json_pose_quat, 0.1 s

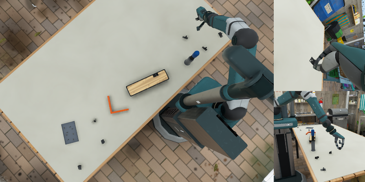R 472 509 121, 25 -7 -97, 35 94 2, 5, tips 15 32 124, 16 60 125, 7 45 62. Base. Camera -309 324 1386, 8 8 -99, 74 -68 1
{"arm": {"position": [0.472, 0.509, 0.121], "rotation": [0.129, 0.179, 0.975, -0.012], "gripper": 0.005, "thumb": [0.015, 0.032, 0.124], "index": [0.016, 0.060, 0.125], "middle": [0.007, 0.045, 0.062]}, "base": [0.000, 0.000, 0.000]}

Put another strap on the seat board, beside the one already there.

{"arm": {"position": [0.470, 0.509, 0.122], "rotation": [0.130, 0.179, 0.975, -0.009], "gripper": 0.000, "thumb": [0.016, 0.042, 0.121], "index": [0.017, 0.049, 0.122]}, "base": [-0.023, 0.000, 0.000]}
